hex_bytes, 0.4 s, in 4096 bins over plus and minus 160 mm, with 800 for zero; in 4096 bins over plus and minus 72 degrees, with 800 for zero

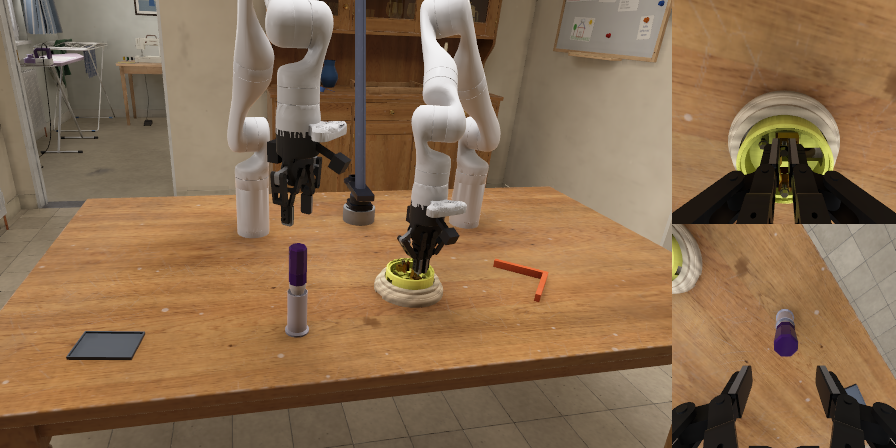R -57 317 811, 0 100 0, -45 0 -89, 60. L 211 490 954, 0 100 -1, -90 0 -43, 8. Camera 578, 2 39 92, 100 -4 0

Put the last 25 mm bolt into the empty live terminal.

8008008008008008004AA7FE7FF81E800800800FFF
